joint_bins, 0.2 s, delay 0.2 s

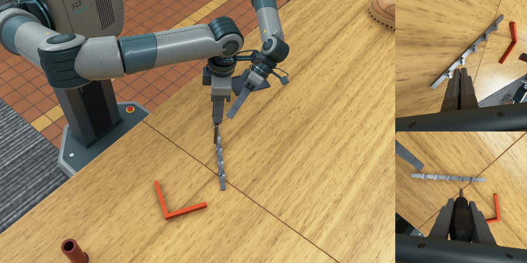R joints 110 13 -101 73 -70 90 19, 682 -36 261, -1 -1 -100, 63 -78 0, 29. L joints 80 44 -91 90 -56 59 51, 629 119 79, -10 -69 -72, 37 -69 62, 2. Torso joints 619. Base. Camera 1058 -569 1020, -39 47 -79, 76 65 0

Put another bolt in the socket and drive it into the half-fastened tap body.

128 128 128 128 128 128 128 39 126 110 128 101 151 136 164 0 128 128 128 128
